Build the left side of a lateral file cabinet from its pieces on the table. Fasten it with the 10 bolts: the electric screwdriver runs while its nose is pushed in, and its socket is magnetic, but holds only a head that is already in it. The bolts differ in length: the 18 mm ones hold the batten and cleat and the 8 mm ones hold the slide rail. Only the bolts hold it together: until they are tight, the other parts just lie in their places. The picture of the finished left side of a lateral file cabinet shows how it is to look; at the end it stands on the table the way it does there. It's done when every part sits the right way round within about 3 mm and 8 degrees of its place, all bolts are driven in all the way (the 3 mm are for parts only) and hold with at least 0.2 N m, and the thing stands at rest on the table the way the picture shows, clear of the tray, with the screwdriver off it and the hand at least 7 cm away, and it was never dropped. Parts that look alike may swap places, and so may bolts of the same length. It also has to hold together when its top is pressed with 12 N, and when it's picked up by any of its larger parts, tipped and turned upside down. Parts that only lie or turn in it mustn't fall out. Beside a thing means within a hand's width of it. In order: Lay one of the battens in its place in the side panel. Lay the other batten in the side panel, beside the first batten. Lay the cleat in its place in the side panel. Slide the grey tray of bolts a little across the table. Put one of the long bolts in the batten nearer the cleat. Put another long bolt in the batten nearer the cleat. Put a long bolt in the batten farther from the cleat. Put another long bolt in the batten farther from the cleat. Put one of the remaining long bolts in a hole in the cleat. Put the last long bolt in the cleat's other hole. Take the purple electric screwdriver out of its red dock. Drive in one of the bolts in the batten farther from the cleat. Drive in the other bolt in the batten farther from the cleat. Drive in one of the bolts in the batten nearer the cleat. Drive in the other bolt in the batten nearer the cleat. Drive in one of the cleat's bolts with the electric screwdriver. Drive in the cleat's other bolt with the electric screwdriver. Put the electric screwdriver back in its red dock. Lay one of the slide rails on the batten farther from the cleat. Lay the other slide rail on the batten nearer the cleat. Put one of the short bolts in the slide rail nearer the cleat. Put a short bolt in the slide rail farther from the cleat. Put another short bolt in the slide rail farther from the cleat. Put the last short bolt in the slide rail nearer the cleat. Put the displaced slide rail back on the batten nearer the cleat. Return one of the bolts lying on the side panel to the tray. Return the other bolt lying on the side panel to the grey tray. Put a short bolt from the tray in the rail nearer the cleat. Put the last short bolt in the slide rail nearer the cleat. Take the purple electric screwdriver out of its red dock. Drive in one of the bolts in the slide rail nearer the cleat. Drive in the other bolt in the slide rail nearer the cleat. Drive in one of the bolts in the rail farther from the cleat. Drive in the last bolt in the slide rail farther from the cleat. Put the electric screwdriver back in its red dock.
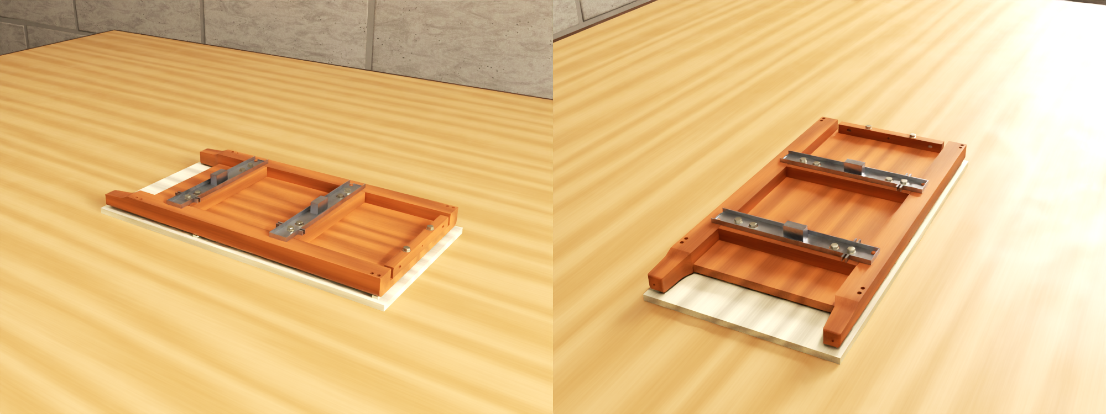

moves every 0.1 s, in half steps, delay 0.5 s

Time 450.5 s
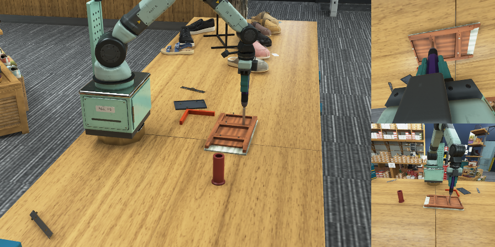C524 R553671712500600500475500403027e491560703

R498510500
hold
R500508500
hold
hold
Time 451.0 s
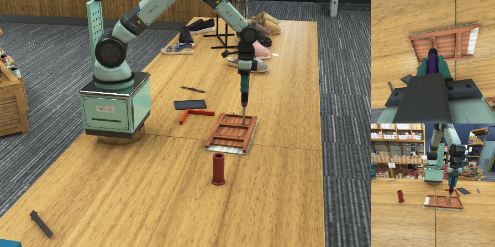C524 R553671712500600500475500403027e491560703

hold
R498510500
hold
hold
hold
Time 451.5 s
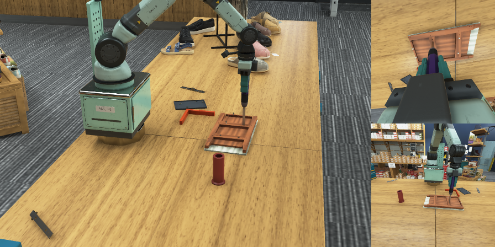C524 R553671712500600500475500403027e491560703

hold
hold
hold
hold
hold
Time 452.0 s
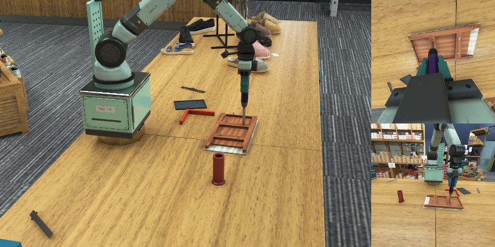C524 R553671712500600500476500403027e491560703

hold
R500508500e503504518
R504502498502500504500
R510498498502500508500
R522500493505502516500
R532504491507502524500
R538508489507500528500
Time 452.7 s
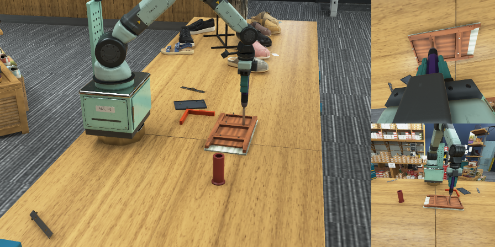C524 R553671712500600500475500403027e491560704

R540510491507500528500
R540512489507500528500
R534512489507500524500
R522510493505500516500
R512506496502500508500
